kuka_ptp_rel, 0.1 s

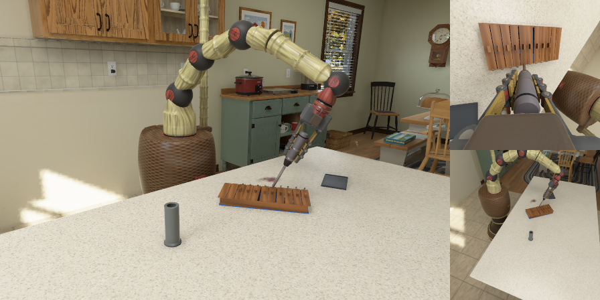R joints -11 40 18 61 -10 86 66, 659 74 166, -36 -26 -90, -70 -56 44, 32. Torso joints 154. Base. Camera 1313 -823 474, -72 63 -27, 66 76 2

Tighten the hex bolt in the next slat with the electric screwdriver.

PTP_REL {A1 0.00, A2 -0.17, A3 -0.10, A4 0.01, A5 0.00, A6 0.24, A7 -0.04}
GRIP(0.0)
